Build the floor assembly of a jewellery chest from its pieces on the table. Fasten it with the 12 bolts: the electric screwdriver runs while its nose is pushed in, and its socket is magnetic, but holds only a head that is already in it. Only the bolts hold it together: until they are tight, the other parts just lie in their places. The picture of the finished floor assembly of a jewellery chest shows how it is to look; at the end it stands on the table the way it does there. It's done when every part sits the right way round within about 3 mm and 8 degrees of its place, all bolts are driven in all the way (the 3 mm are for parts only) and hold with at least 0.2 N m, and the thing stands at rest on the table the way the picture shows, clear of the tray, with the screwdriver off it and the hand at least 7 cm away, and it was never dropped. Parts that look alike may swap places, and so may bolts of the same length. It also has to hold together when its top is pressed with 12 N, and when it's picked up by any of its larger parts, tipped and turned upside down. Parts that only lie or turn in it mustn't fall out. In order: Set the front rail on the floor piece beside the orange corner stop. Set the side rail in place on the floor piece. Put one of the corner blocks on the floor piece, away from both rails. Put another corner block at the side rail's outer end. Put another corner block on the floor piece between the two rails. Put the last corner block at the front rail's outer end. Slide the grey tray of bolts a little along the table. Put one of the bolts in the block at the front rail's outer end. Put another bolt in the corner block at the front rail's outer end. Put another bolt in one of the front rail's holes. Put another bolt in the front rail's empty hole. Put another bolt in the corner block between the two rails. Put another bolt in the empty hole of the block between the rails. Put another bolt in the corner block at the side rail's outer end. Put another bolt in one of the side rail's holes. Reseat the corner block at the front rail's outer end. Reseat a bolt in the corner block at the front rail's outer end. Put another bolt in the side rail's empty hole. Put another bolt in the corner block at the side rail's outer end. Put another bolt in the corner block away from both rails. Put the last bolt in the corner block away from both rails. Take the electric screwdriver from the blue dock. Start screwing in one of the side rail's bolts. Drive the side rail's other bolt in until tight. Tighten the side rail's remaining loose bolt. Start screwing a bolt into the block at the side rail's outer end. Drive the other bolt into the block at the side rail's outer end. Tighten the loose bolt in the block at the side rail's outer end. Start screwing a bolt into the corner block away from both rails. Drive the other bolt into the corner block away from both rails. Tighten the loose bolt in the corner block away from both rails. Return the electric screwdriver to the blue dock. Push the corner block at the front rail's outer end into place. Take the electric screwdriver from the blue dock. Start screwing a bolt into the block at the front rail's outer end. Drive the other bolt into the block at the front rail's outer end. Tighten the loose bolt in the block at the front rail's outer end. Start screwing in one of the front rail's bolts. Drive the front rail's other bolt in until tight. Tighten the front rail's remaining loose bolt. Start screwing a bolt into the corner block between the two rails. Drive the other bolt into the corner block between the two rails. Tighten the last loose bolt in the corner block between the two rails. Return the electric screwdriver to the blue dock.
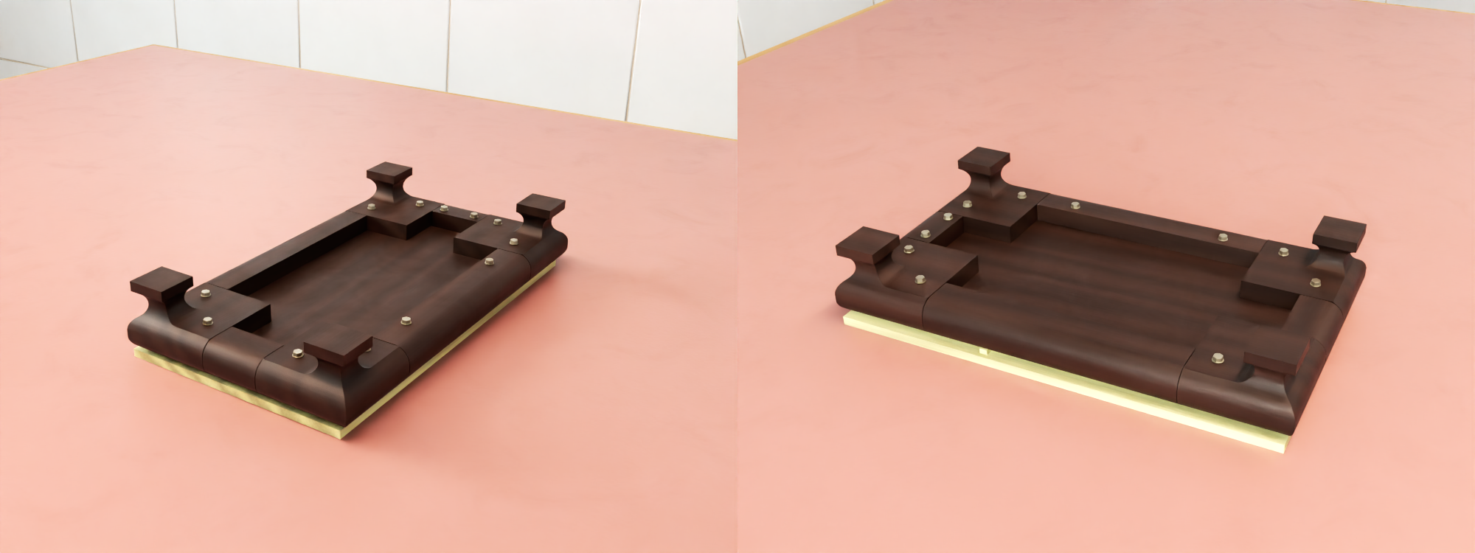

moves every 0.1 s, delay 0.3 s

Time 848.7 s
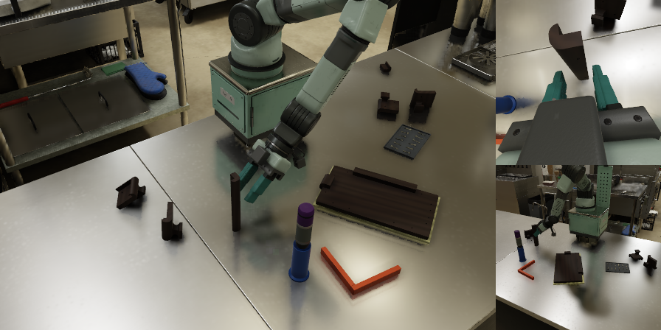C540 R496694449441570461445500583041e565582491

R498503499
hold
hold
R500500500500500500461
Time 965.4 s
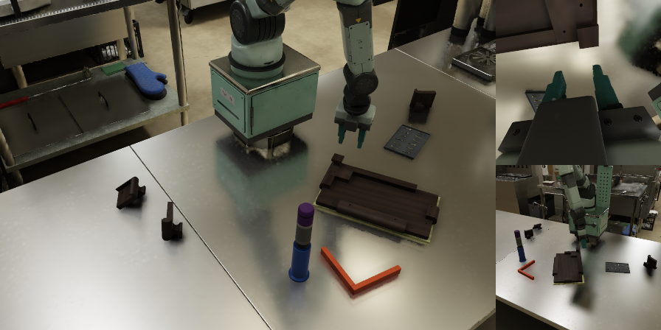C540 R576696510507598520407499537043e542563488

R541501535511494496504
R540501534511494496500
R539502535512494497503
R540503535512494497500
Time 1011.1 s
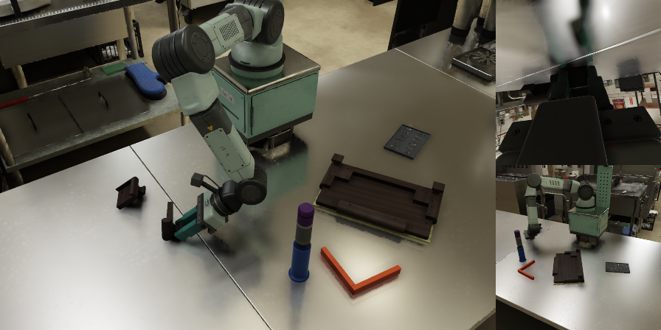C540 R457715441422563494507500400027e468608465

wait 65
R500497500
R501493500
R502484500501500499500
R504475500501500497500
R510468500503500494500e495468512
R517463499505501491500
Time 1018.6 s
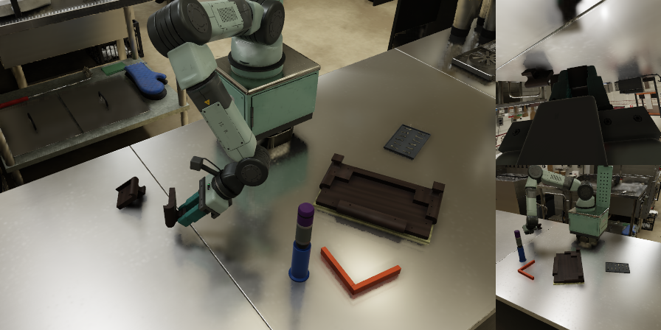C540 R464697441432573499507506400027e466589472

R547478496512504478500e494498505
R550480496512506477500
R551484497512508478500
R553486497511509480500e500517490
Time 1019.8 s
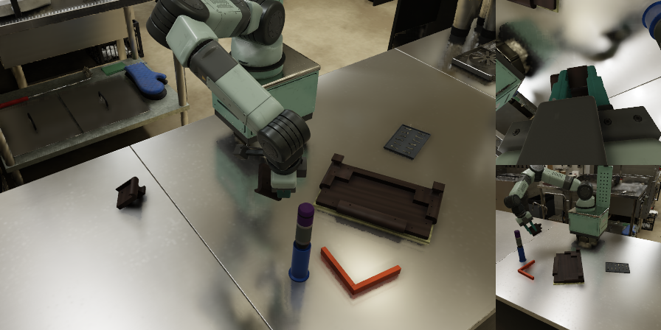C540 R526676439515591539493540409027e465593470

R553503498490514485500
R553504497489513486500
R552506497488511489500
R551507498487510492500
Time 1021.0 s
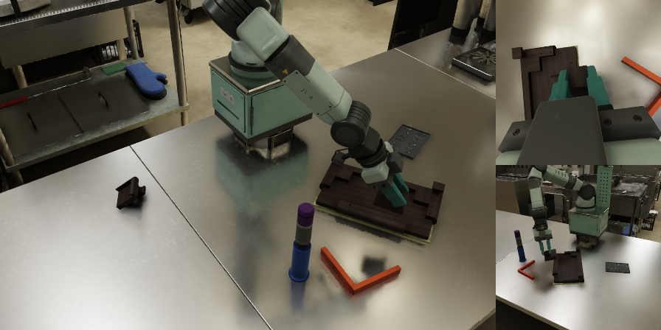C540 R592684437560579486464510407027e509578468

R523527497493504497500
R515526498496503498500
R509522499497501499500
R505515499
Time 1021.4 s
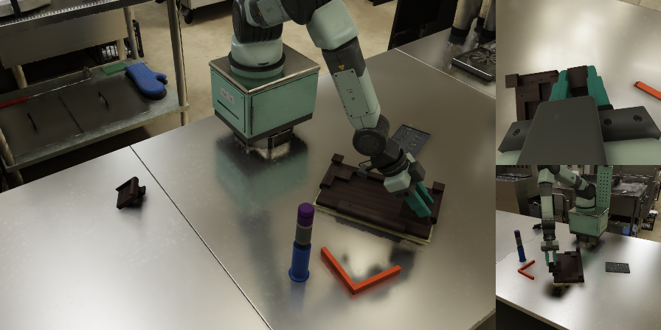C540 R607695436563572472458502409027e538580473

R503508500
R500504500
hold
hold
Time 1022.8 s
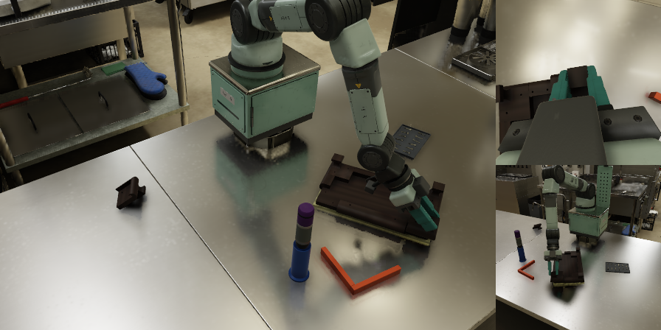C540 R610702436564571470457500410027e544587472

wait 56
R500501501
R500503501
R500506501
R500508501
R500507502
R499504503
R499502503
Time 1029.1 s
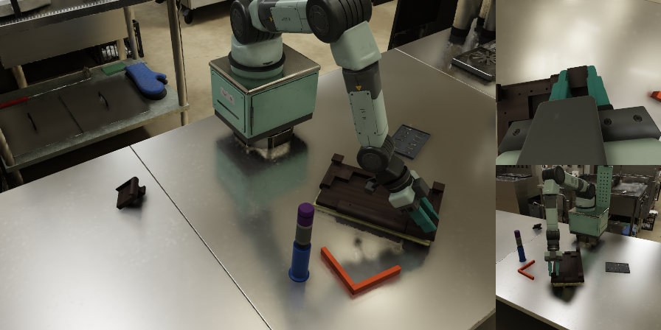C540 R610705436564571470457500410027e545588472

R499501503
R499501503
R499501503
R499501503501500500500
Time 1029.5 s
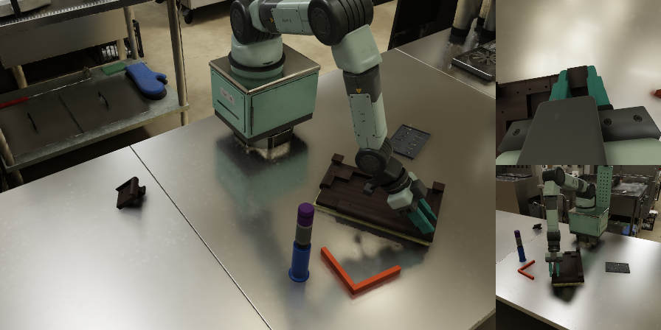C540 R610706437564570469457500410027e546589472

hold
hold
hold
hold
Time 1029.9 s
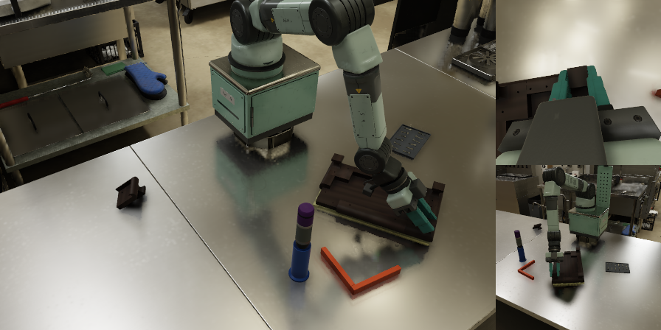C540 R610706438565570469457500410027e546589472

hold
hold
R499501502501500501515
R499501502501500501511
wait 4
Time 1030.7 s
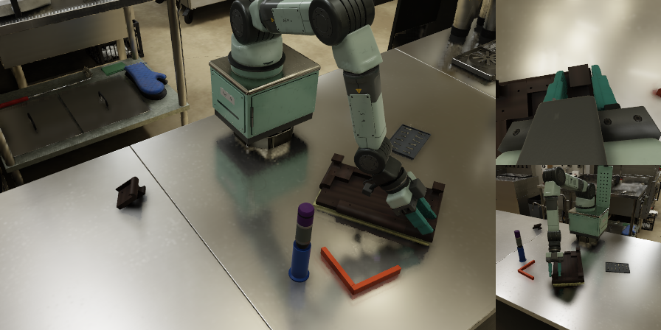C540 R610706438564571470457500410038e546589472

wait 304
R499498501
R498495501
R496488501
R494480502
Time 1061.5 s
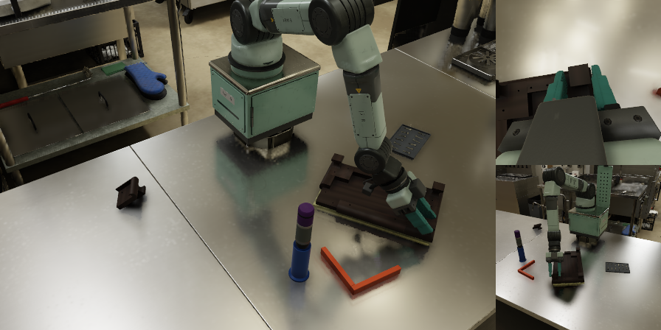C540 R609706438564571470457500410038e546589472

R492471501501500501500
R490464498501500502500
R486460494502500504500
R482458491503500505500
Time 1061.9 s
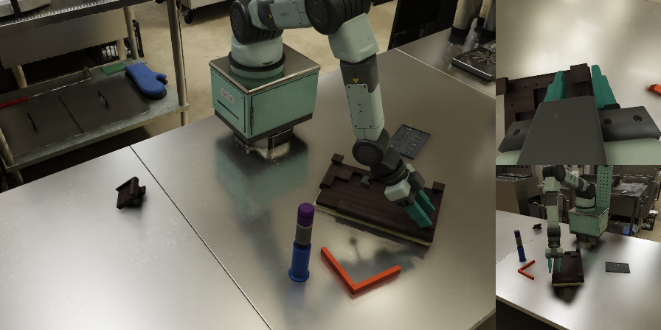C540 R607697439564571470457500410038e542581474

R476461488504500507500
R470464487505500509500
R464466484505500510500
R461469483505500511505
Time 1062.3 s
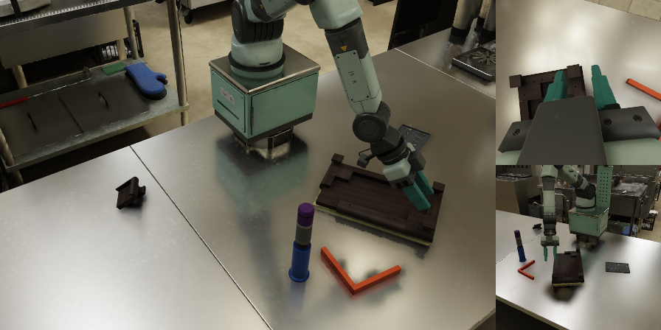C540 R597678435556578473457500410038e527568477

R457473484506500512500
R456476485507499513503
R455480487507499513500
R453483489507500514500
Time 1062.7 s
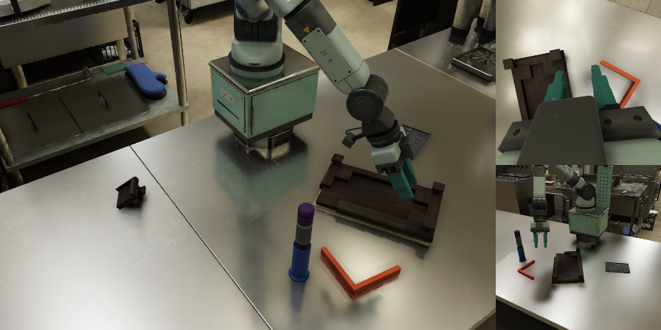C540 R582666428544587478456500410043e501567475

R451485490508499515500
R450486491508498515500
R449489494507497515500
R447490496507496516503
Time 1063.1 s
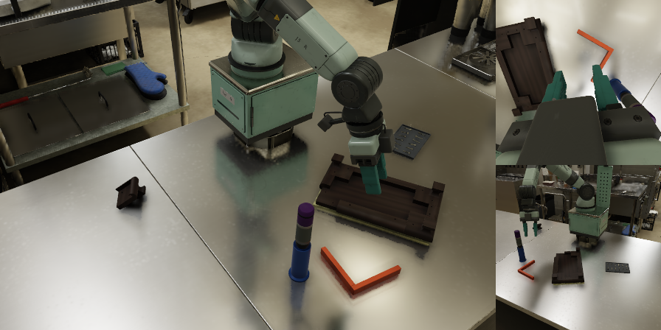C540 R558657422521597490458500409041e492566477

R445492499508496517500e495499502
R444493501508495518505
R444495503507494518500
R445497506506494518500
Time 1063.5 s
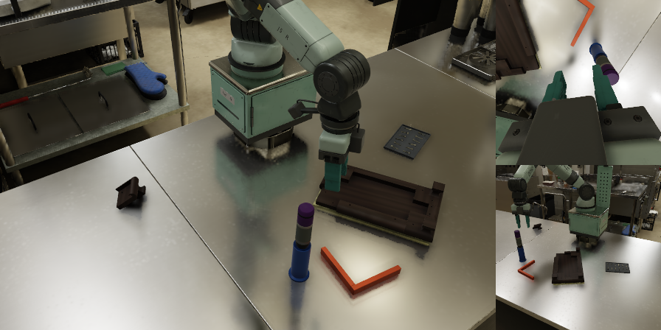C540 R538653421501600499462500407045e489564479

R444499509506494519500
R446499511506494519503e497497504
R446501513506494519500
R446503516505494519500
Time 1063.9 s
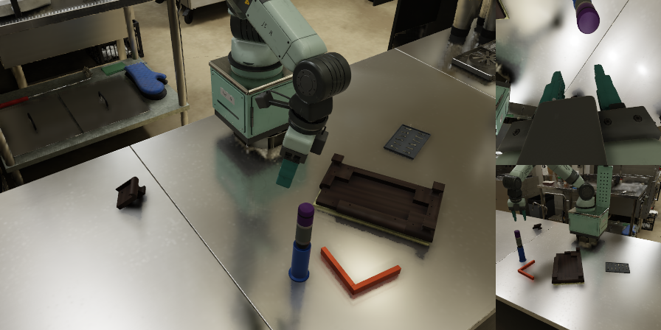C540 R514651423474596507471499404046e488562481

R449504519505493520500
R451506522504493520500
R453508524503494518500e497496505
R455509525503494516503
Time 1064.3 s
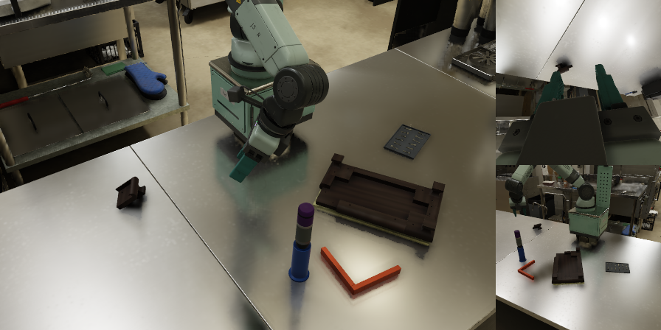C540 R490652429447584510480500402049e487560483

R457512528502494513500
R461514529501494509500
R463515530501494506500e487496509
R465517530501494503500
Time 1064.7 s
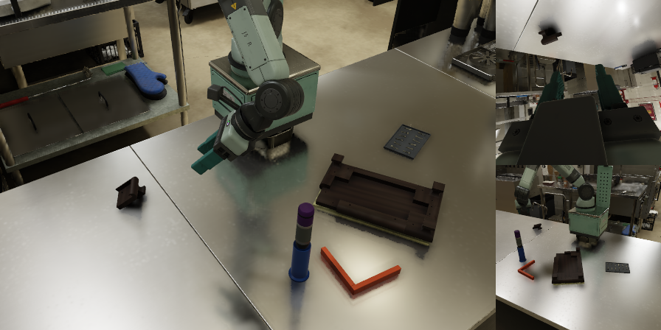C540 R467657442426567506491499400052e485558486

R467521532500494501500
R470523532500494500500
R472527532500495500500e480507503
R475530531500495500500
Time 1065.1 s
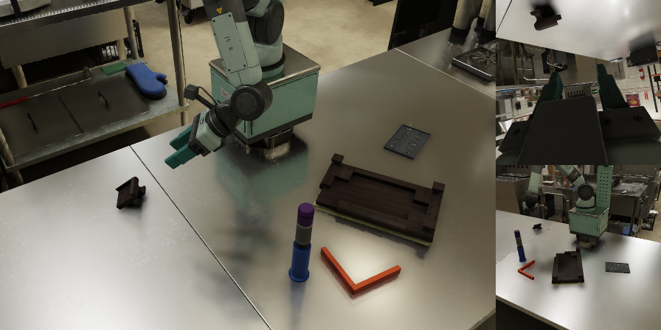C540 R452665455423564500500499400052e479556490

R478534530500495500500
R481537528500496500500
R486537524500497500500e473532487
R490538520500497500500
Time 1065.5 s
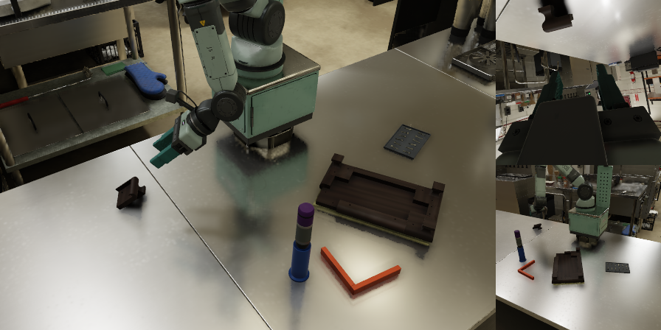C540 R441679468423564494507499400052e470562489

R493536514500497500500
R495534510
R496529507
R498525505e488527493
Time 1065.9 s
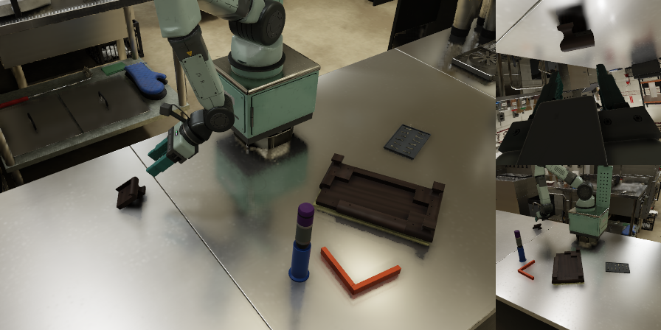C540 R437695476424564491512500401052e460577482

R499519503
R499511501500499500500
R500506500
R500502500
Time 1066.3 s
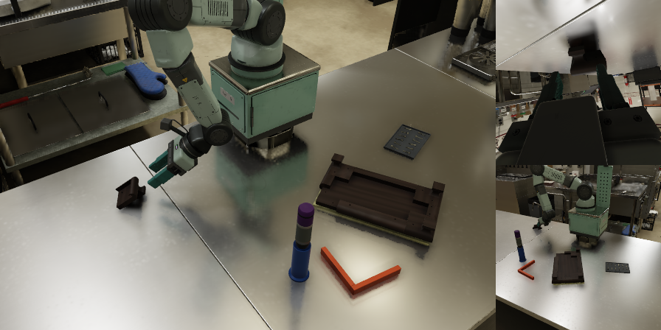C540 R436704478423564491512500401052e455589479

hold
hold
hold
hold
hold
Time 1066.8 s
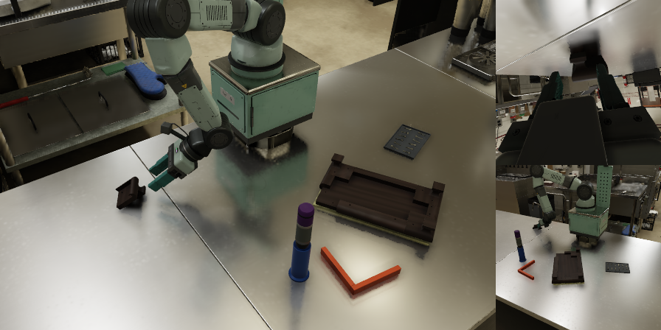C540 R436706478424564490513500401052e455591478

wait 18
R498502500
R496505499500500499503
R493509499
R491512499500501499492
R490513498
R488513498500500500483
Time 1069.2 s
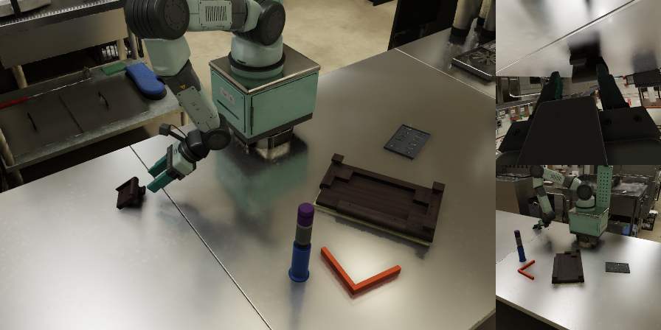C540 R434708477424564490512500401053e454593478

R489512499
R492509499
R495505500
R498502500
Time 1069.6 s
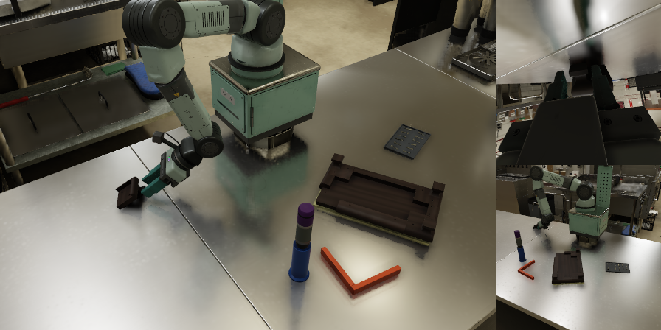C540 R429714477424565491512500401038e451597478

hold
hold
R500500500500500500461
hold
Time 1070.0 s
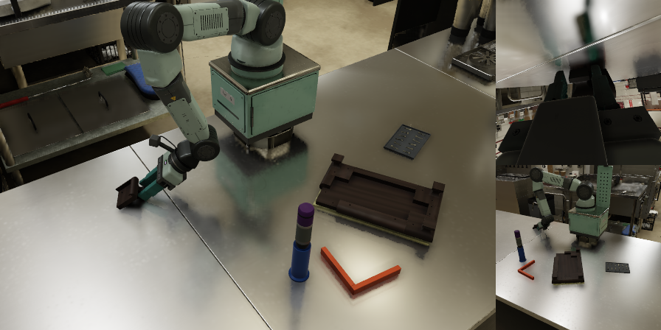C540 R428715477424565491512500401038e451598478

hold
hold
hold
hold
hold
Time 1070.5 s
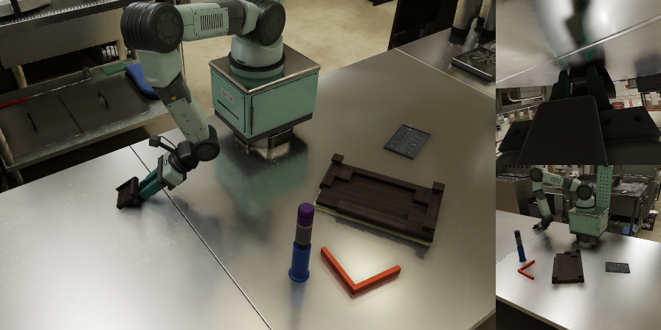C540 R428715477424565491512500401027e451598478

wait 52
R500498500
R500495500
R502489500501501497500
R504483500501502494500e499474513
R508481501500504490500
R512482502501505484500
R516484501501507479500
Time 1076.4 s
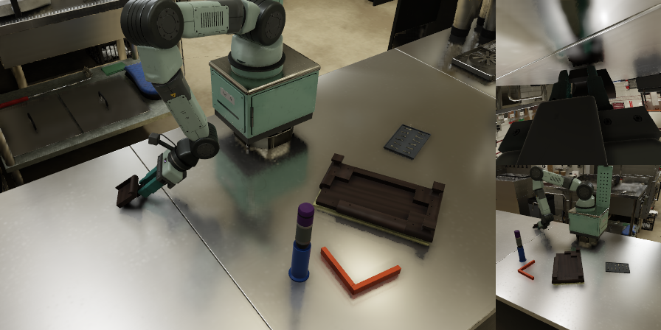C540 R429711477427568492510500401027e451592481

R518487501501508477500
R519490501500508475500
R520493501499508475500
R520495500498508475500e498482523
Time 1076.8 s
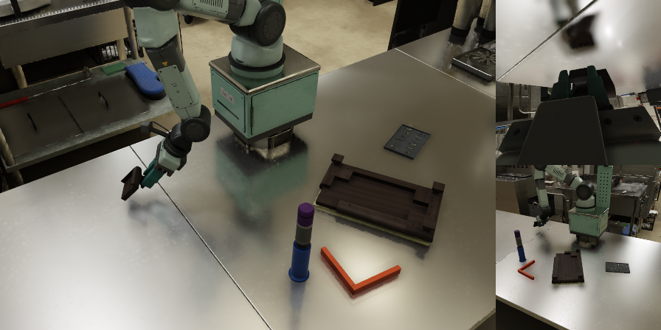C540 R435704477449586500500500400027e451574492

R519496499497509475500e486491528
R517498499496508477500
R515501499496506480500
R512503500497505485500
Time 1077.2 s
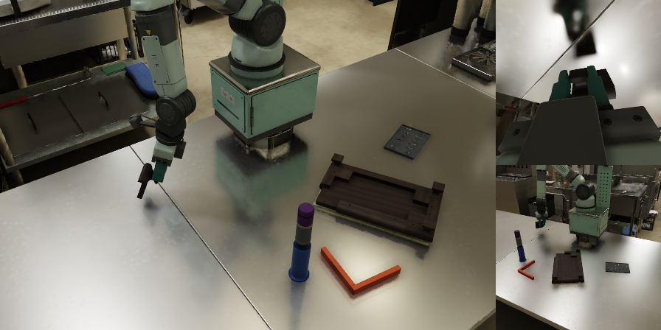C540 R444701478484599502488500401027e449566503

R508503500498503491500
R504502500499502495500
hold
hold
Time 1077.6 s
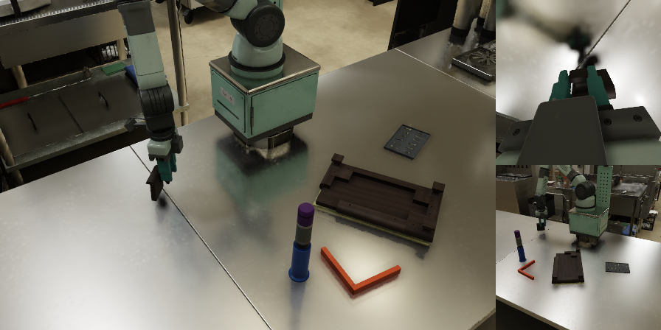C540 R449701478506600499481500402027e438570515

hold
hold
hold
hold
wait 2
